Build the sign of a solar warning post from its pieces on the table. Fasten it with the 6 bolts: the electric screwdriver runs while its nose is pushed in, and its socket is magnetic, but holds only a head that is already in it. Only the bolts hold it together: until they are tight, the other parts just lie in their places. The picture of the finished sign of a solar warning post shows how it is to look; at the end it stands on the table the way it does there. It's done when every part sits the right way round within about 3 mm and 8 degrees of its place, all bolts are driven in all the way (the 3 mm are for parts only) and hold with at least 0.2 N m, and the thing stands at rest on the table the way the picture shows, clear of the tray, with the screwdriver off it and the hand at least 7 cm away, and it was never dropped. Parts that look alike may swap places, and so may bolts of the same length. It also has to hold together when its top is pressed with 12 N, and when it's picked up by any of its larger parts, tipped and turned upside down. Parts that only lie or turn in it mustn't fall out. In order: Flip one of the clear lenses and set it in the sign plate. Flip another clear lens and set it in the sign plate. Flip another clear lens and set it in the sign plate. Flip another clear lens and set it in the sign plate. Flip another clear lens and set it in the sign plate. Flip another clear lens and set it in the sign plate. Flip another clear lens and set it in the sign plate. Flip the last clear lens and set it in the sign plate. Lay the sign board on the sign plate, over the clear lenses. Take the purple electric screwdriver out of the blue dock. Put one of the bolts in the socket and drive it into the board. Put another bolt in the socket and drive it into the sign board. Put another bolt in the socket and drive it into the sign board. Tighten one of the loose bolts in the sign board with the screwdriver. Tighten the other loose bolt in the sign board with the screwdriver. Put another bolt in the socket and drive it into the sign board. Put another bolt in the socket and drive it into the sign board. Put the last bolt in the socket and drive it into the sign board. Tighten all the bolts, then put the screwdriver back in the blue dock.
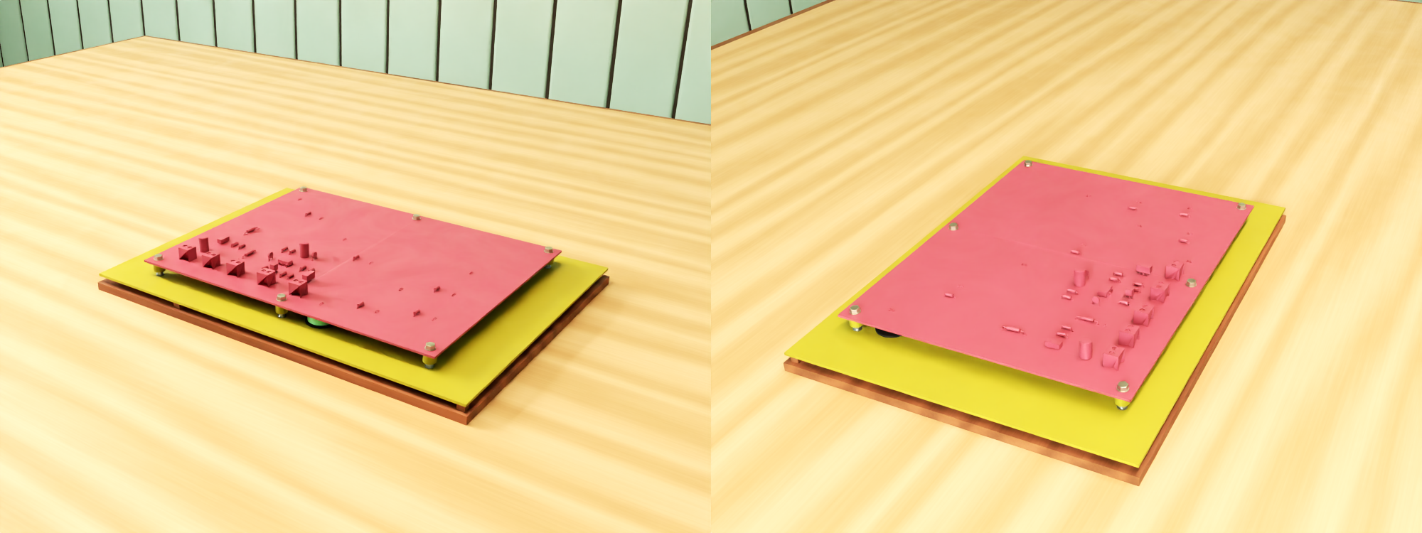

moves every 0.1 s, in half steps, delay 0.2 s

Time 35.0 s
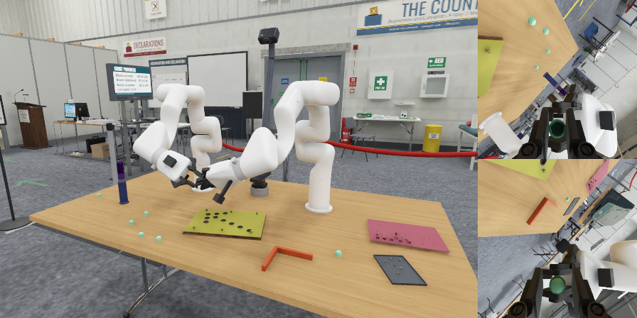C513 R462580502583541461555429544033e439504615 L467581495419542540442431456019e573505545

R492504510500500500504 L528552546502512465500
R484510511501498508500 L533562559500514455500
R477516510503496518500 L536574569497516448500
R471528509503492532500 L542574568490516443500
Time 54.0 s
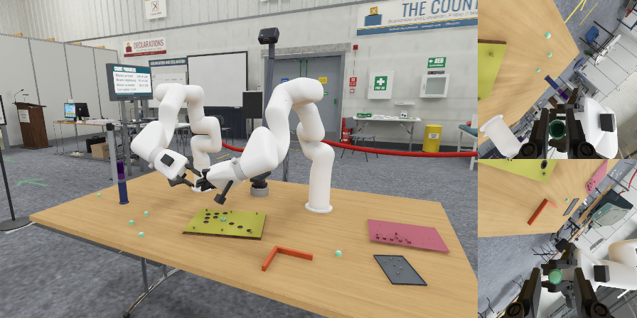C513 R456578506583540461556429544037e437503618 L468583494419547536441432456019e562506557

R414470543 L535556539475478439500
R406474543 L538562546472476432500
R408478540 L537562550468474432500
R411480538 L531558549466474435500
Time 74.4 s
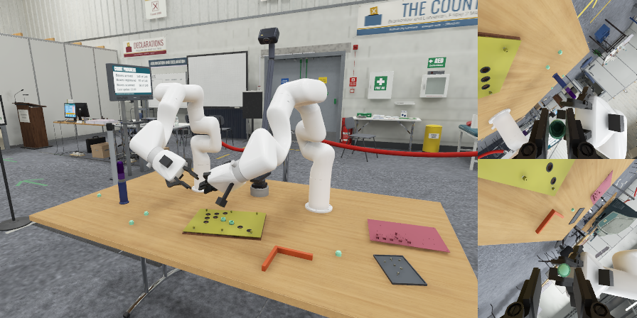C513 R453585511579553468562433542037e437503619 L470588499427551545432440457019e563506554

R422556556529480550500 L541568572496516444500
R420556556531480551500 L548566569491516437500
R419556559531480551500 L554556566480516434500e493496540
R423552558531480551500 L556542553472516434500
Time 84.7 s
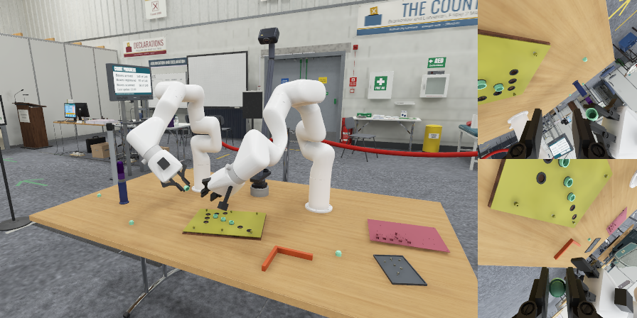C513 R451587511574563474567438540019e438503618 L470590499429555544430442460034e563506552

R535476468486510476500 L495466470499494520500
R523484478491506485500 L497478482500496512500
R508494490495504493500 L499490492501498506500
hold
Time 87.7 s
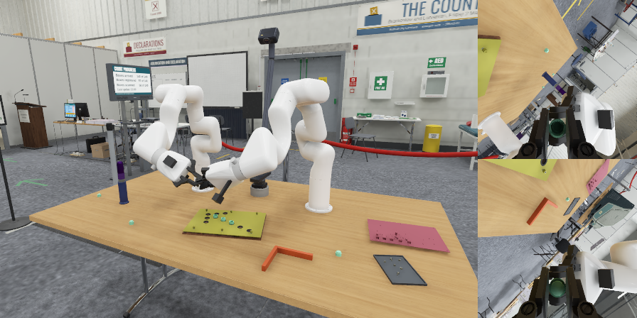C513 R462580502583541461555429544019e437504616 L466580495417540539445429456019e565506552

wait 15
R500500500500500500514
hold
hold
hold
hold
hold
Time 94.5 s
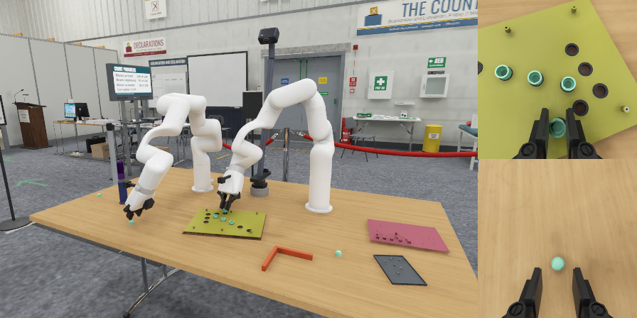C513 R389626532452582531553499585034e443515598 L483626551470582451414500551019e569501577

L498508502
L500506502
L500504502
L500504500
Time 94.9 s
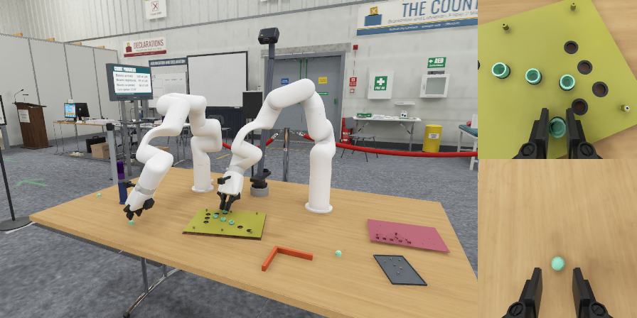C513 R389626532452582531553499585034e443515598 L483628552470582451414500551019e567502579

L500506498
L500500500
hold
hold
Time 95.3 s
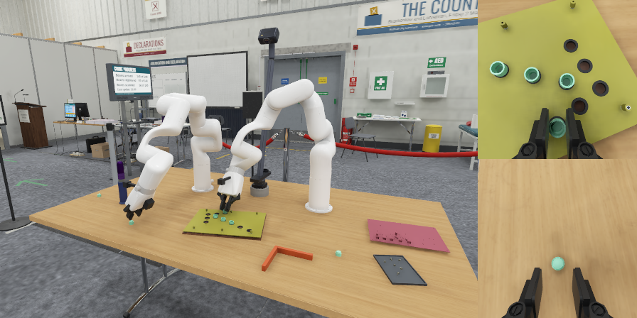C513 R389626532452582531553499585034e443515598 L483628552470582451414500552019e567502579

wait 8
R496502503 L500500500500500500514
R491504506 L500500498500500500505
R482510513
R476518516
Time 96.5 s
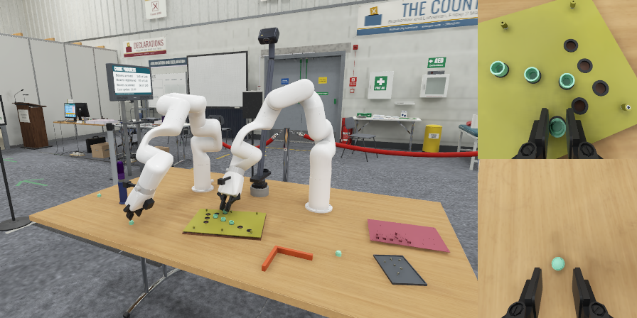C513 R388626532452582531553499585034e443515598 L483628552470582451414500552027e567502579

R478526516 L500494500
R484528511 L500484500
R491524506 L500476502
R492518503 L502474502
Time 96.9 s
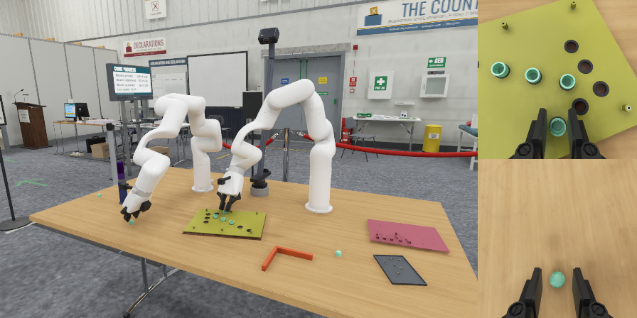C513 R384630535452582531553499585034e441516596 L483627552470582451414500552024e568502578

R496510501 L502480502
L500490500
L500498500
hold
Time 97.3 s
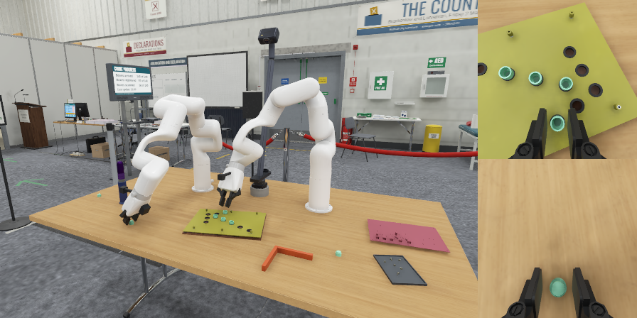C513 R383633535452582531553499585034e441517595 L483623552470582451414500552024e572500576

R500500500500500500476
hold
hold
hold
hold
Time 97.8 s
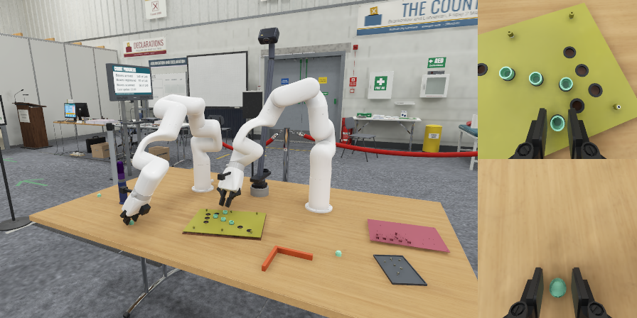C513 R383633535452582531553499585023e441517595 L483623552470582451414500552024e572500576

hold
hold
hold
hold
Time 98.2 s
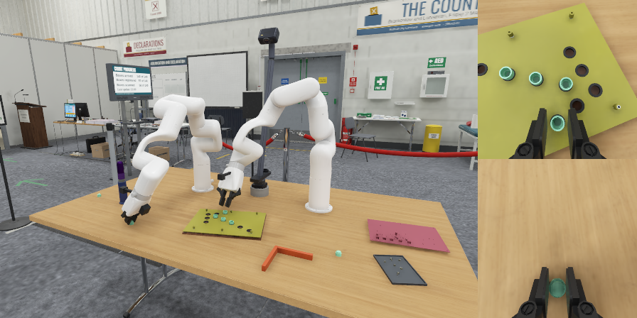C513 R383633535452582531553499585019e441517595 L483623552470582451414500552024e572500576

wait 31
L500498498
L501492496502498498500
L502486486504494497510
L503480473503490495500
R500496500 L508474454505482491500
R500490500 L514466439510474488500
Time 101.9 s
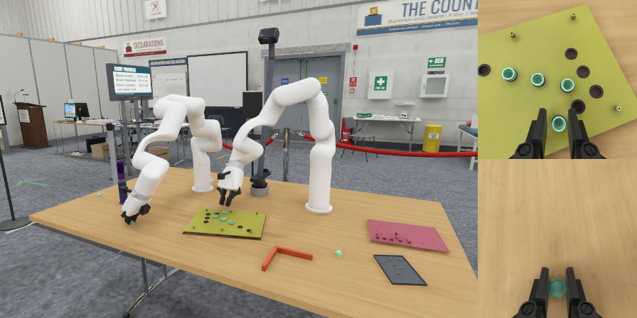C513 R383633535452582531553499585019e441517595 L484621550473583451413500549027e574500575

R502482498 L520462426516466485500
R506474497497502496500 L527458420523462482500
R515464491492504491500 L530464426531460482500
R528452487487508486500 L530468430542458485500
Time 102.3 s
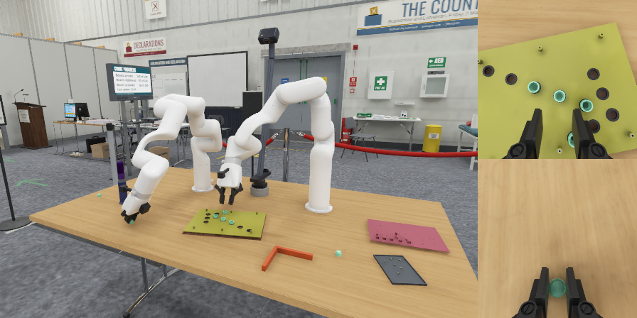C513 R383631535452582531553499585019e441516597 L487614537490589455405505532034e577499571

R546446482484514476500 L527478443551460491500
R561442475478518467500 L519488456559464500500
R572440469472522458500 L504496463563468511500
R585440463469526451500 L486500468565470521500
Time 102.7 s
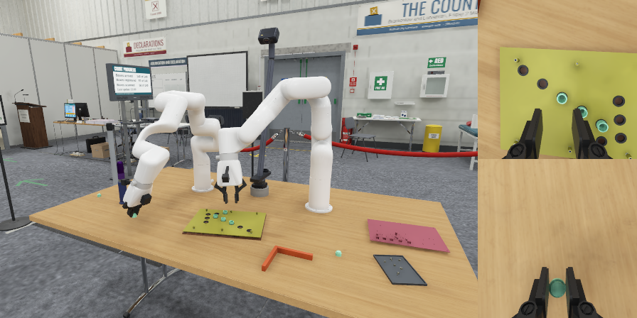C513 R392620532467592524560501580019e440510605 L493608524506599489400507504034e576499568

R592444460470528446500 L471498471561474534500
R594448457472528446500 L458490471554478543500
R600450456474530444500 L448478460548480553500
R598452459476530443500 L442466455540482558500
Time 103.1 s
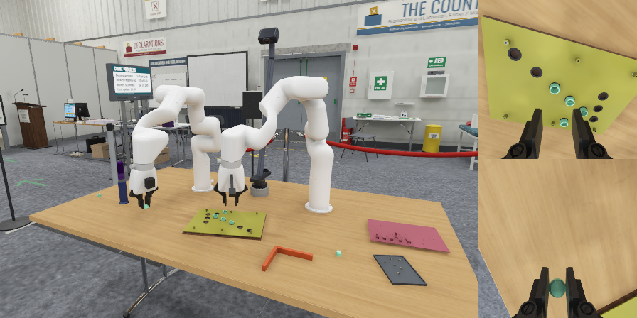C513 R410608524504600506573493568019e439505613 L488607517484594530402488485034e568502563

R598454459478528441500 L444454445530482558500
R599454461480526441500 L451442438522482557500e487512470
R599450461481526438500 L456430433516484556500
R596444457483526438500 L464428431511484551500
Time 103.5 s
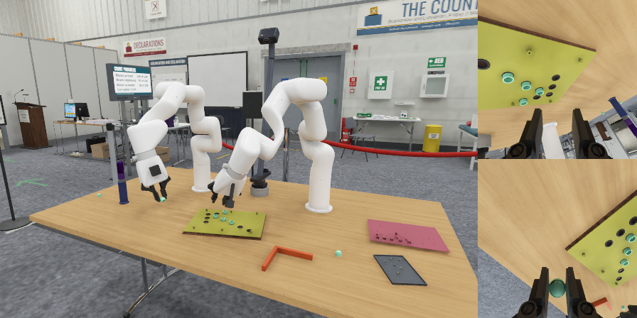C513 R428600516537592489579476557019e438503617 L477599509450574545413460470034e564505556

R592446460487524437500 L471434438506484546500
R591450462489522437500 L477444447505486538500
R579456466490518445500 L485460462502490526500
R566464470492514453500 L490472475503494518500
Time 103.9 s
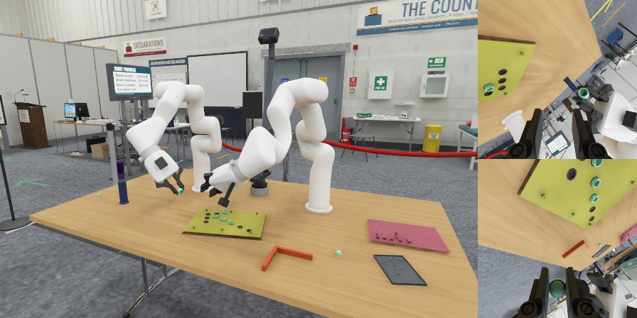C513 R447589508567568472572449547019e437503618 L470585495424550542435435459034e564506552

R549470477494510463500 L496484487502496512500
R534480484497508472500 L499496492
R518488489497504484500 L500500498
R509496494499502492500
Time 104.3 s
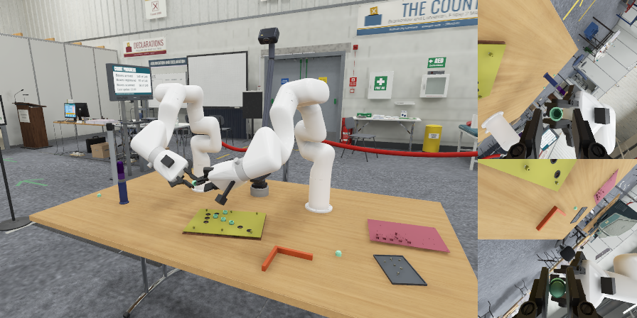C513 R460581502582543462557431544019e437504616 L469580490417540539445429456034e565507550

hold
hold
hold
hold
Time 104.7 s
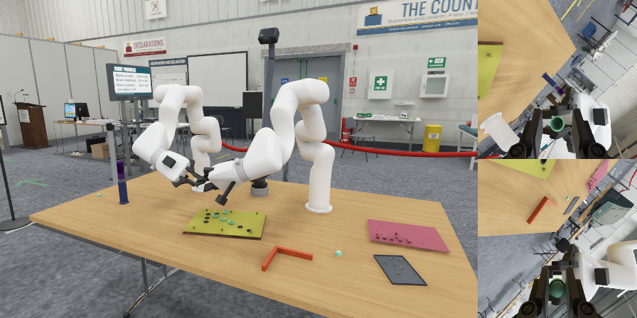C513 R461580502583540461555429544019e436504615 L469580490417540539445429456034e564507550

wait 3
L496500503
L493500507
L486500515
L483502519
L485502519
L490500514
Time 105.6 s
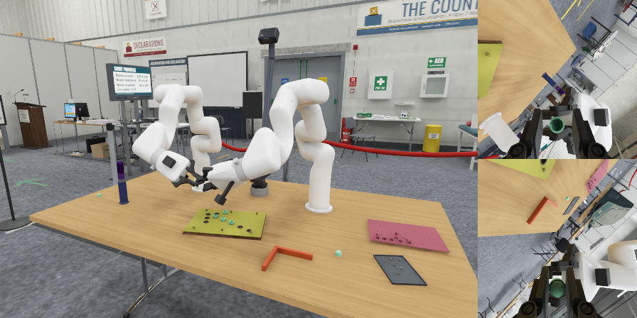C513 R461580502583540461555429544019e436504615 L467580492417540539445429456034e564506551

L495498505
hold
hold
L500500500500500500476
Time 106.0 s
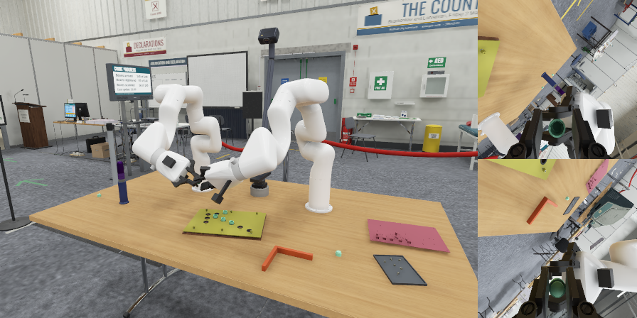C513 R461580502583540461555429544019e436504615 L465580494417540539445429456034e564506552

hold
hold
hold
hold
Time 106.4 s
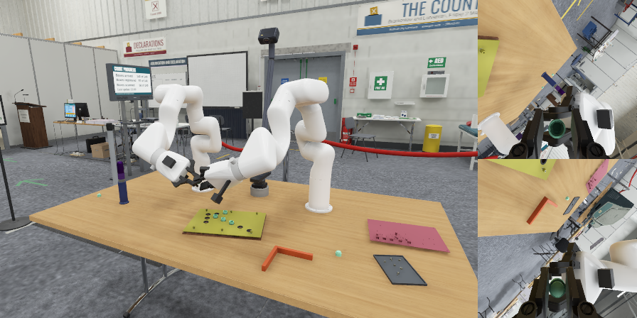C513 R461580502583540461555429544019e436504615 L465580494417540539445429456023e564506552

hold
hold
hold
hold
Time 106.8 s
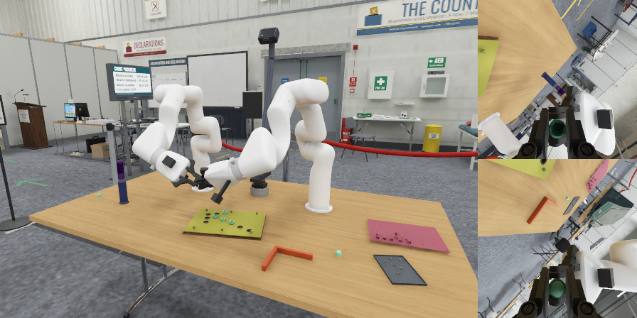C513 R461580502583540461555429544019e436504615 L465580494417540539445429456019e564506552

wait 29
R500500500500500500514
hold
hold
hold
hold
hold
hold
R500500500
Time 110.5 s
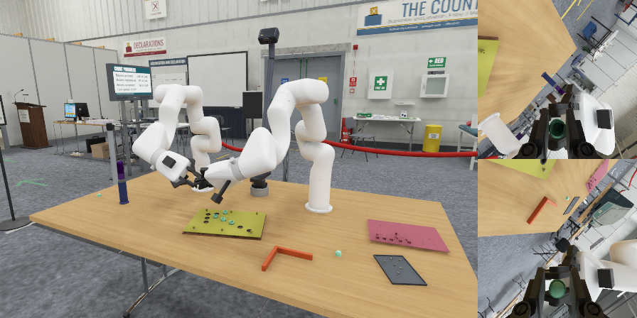C513 R461580502583540461555429544033e436504615 L465580494417540539445429456019e564506552

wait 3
R500500502 L502500500
R499500504
R492502510 L508504497500500498500
R478506516502500502504 L510510500501502494500
R461512521505498505500 L516522509504506485500
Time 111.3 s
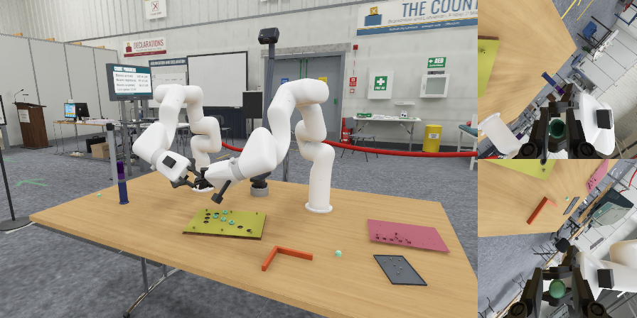C513 R461580503583540461555429544033e437504616 L465580494417540539445429456019e564506552

R445518522508498509500 L517534528504508479500
R425530523510498512500 L520548547507512468500
R411538524515498514497 L523558563505514461500
R402544521517498515500 L527566574504516453500
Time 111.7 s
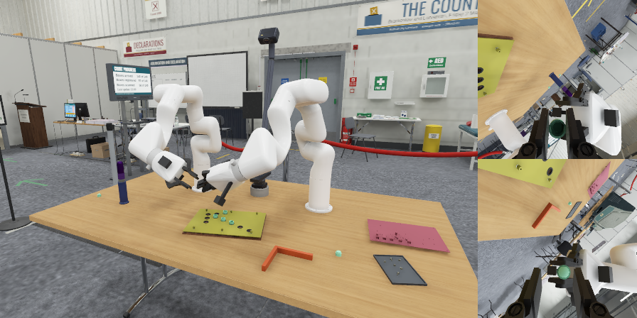C513 R452583507581545463558430542037e435504616 L469586498424548543436437456019e564506552

R396546520517498517500 L532570582501518447500e486500527
R395548526518498519500 L538568581496518442500
R402544529520498519500 L546560577489516439500
R402542531520500519500 L553550572481516436500
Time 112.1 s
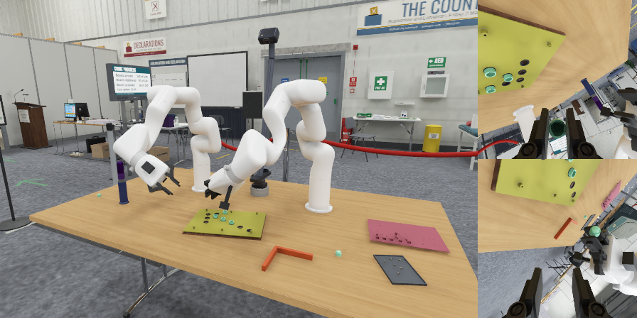C513 R432593511576558469565432534034e429507612 L474599513449568552414463464019e562506557

R399544536521502517500 L554538568470518434500
R403540539519500515500 L552524554459520438500
R404540543519500517500 L544514545447520442500
R401538552521502517500 L529506536437520454500
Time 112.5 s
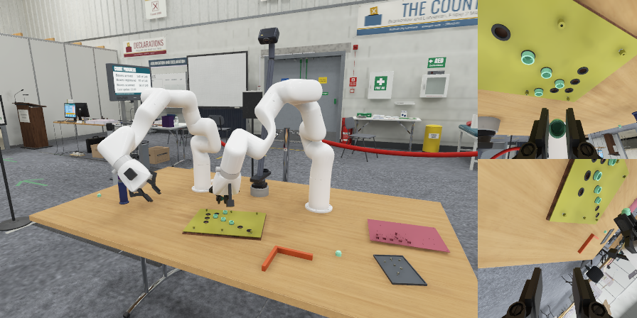C513 R412601518568570478573437525034e425511609 L485609527489589544403500476019e563504564

R408532553521502517500 L511506529431522467500
R412528554521502517500 L490512526430526482500
R410526556521504517500 L473520533430528494500e494504550
R409518558521504517500 L457530544434530507500
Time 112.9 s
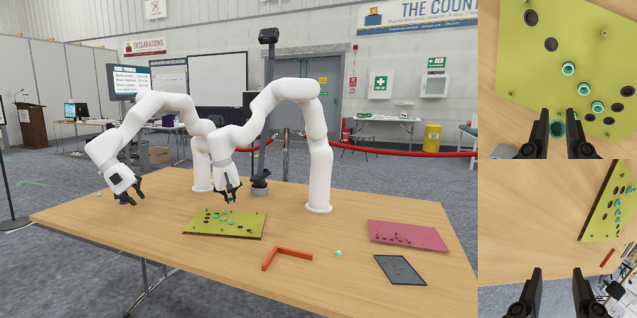C513 R392609528559580488580443516034e420514607 L490611534521598501403520485019e565503573

R407512563521502517500 L448536552442532518500
R406508565521504515500 L446542554453532522500
R408506567521504515500 L454544551465528522500
R409502573523504514500 L463540543477522518500
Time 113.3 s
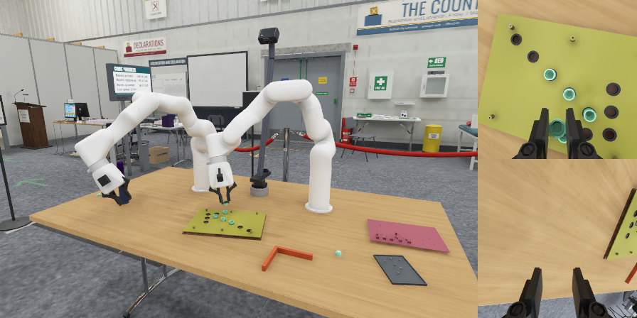C513 R373612541550587499587451506034e416517606 L482617543511590457401511498019e563505583

R415500574523504514500 L474530527486514513500
R418500575523506514500 L486522513493506507500
R420504577523506514500 L493516507
R420504577523504514500 L498508502500502502500
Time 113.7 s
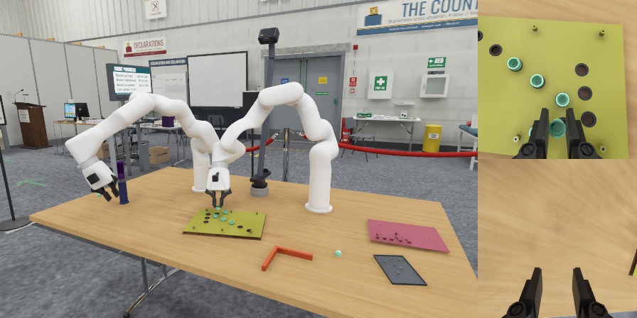C513 R355612556541591511591459496034e412520605 L475624550495582443401501510019e559508589

R423510580523504514500
R425516584523506514500
R428520586521506515500
R426522588523506514500
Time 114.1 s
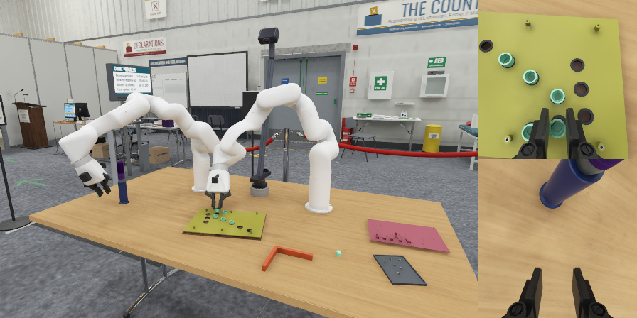C513 R339614572533591524594470487034e407524604 L475626551493582443401500511019e558508590

R428524588523506514500
R435524584522504512500
R436524588523506514500
R440526588523506514500
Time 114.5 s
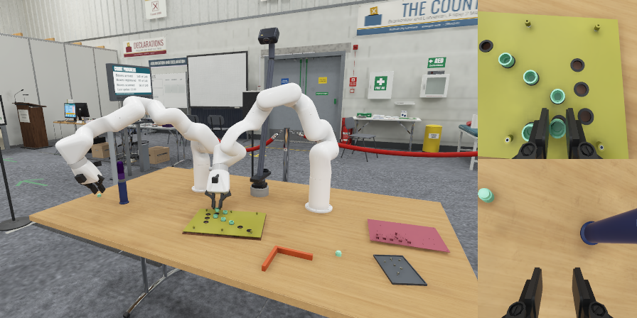C513 R324619590525589537596482479034e402530603 L475626551494582443401500511019e559508590

R447526582520504513500
R454522573518504511500
R463516555514504510500
R474512537511502506500
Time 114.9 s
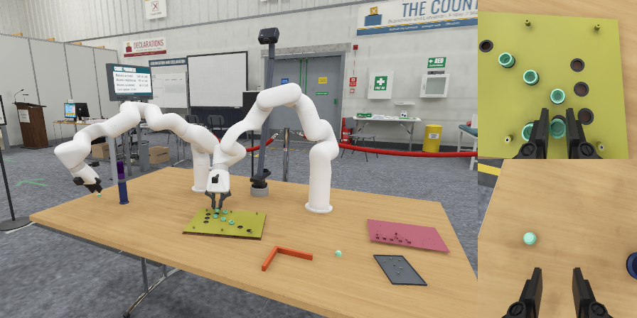C513 R312624607520585550596494473034e397537603 L475626551494582443401500511019e559508590

R486508523
R493504507502500502500
hold
hold
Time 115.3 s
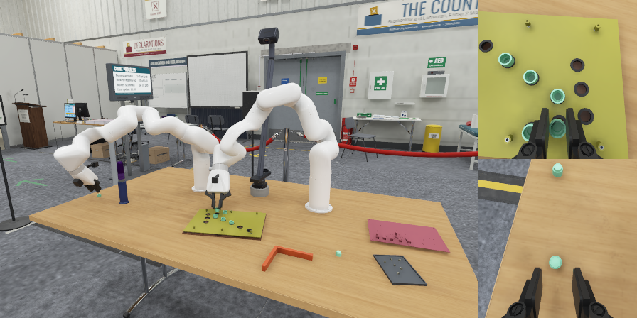C513 R307626614517582554596499471034e395539603 L475626551494582443401500511019e559508590

hold
hold
R500500500
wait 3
L498504498
L495508497
L497510496
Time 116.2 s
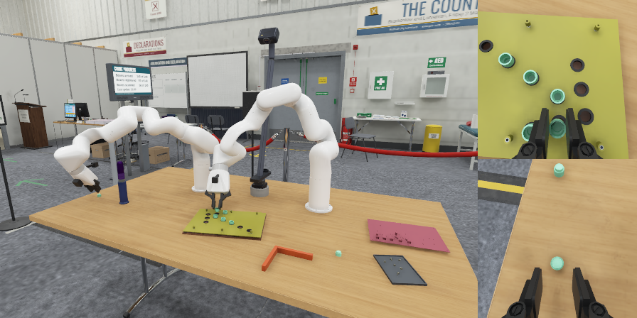C513 R307626615517582555596499471034e395540603 L475626551494582443401500511019e558508590

L498510500
L500510500
L500508500
L498504498
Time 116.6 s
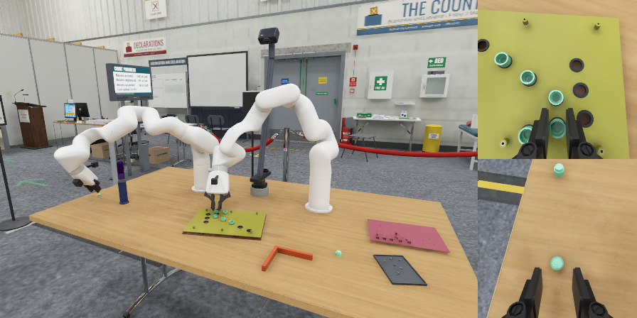C513 R307626615517582555596499471034e395540603 L474628550494582443401500511019e557510591

L498506500
L500500500
hold
hold
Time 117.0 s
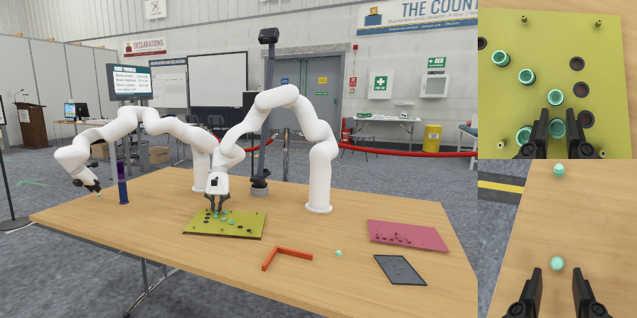C513 R307626615517582555596499471034e395540603 L474628550494582443401500511019e556510591

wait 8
R501502504 L500500500500500500514
R504504510 L500500500500500500505
R507508519
R508516525
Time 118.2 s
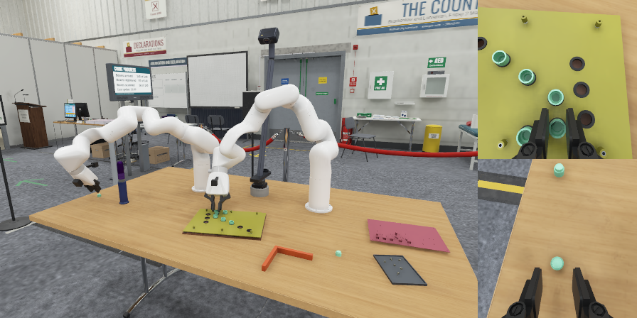C513 R308626615517582555596499471034e395539603 L474628550494582443401500511019e556510591

R508522525 L500494500
R507528519 L498484500
R502524512 L498476500
R501520508 L500474500
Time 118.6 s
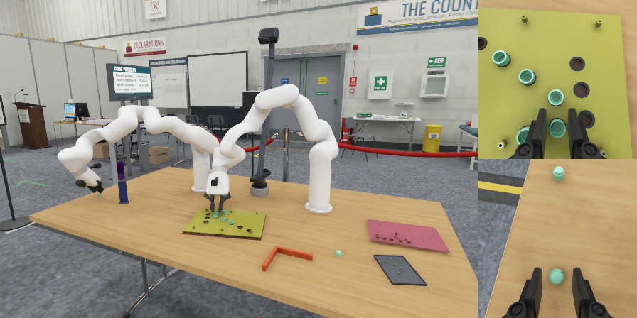C513 R309630620517582555596499471034e395538603 L474628550494582443401500511024e557509590

R501512506 L502478500
hold
hold
hold
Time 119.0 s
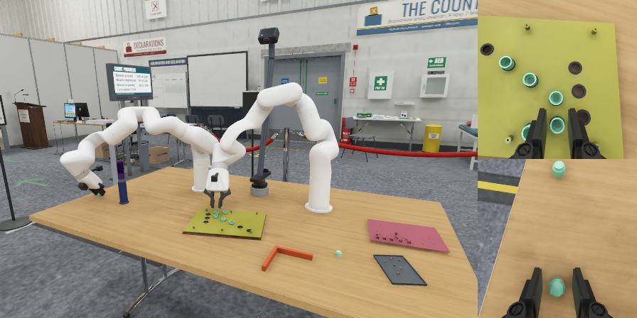C513 R309633621517582555596499471034e395539603 L474623550493582443401500511024e560507589

R500500500500500500476
hold
hold
hold
hold
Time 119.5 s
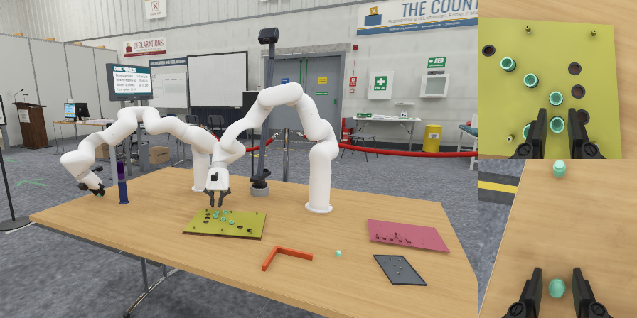C513 R309633621517582555596499471027e395539603 L474623550494582443401500511024e560507589

hold
hold
hold
hold
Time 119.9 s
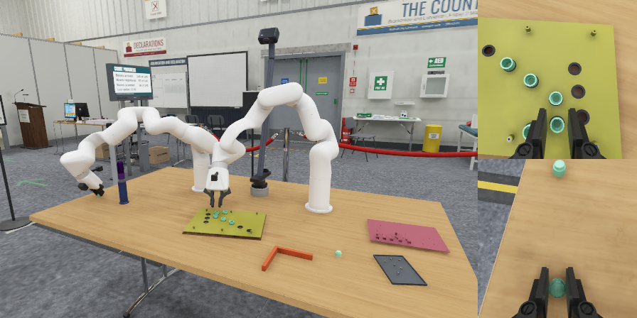C513 R309633621517582555596499471019e395539603 L474623550494582443401500511024e560507589

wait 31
R500498500 L500498500
R500492500 L502494498502498500500
R500484498 L505488491506496497510
R501472494498500500500 L513480480513490492500
R505460485496500499500 L521470468520484488500
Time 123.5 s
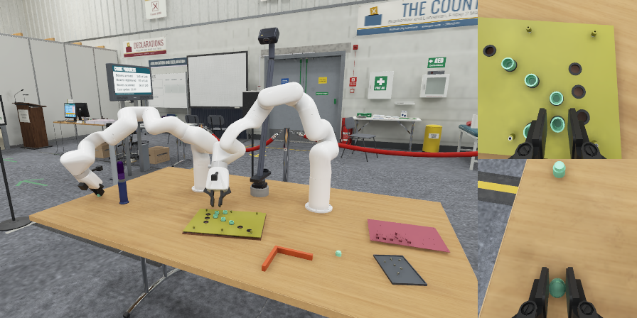C513 R309631621517582555596499471019e395538603 L475621549496583445400501509024e560507588

R514448473493500497500 L531462454532480486500
R523444457489498496500 L534458449544476486500
R532444442484498493500 L535460447555474488500
R536444429480498491500 L530468452564476495500
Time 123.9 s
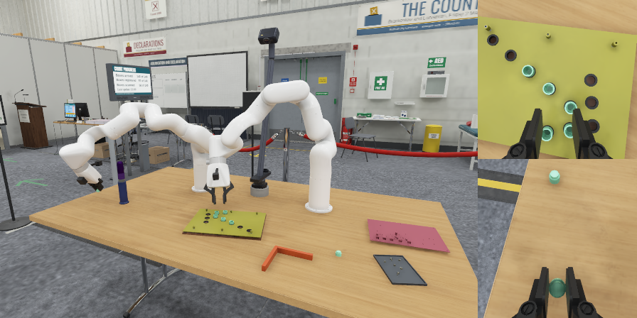C513 R312622616518584551596497472019e399532604 L480615541509593463400508498034e564503579

R545446419476498492500 L520476452570476506500
R546448417476498492500 L502484455570480518500
R550450416476498490500 L486492456566482531500
R551448410476496490500 L475494450560484544500
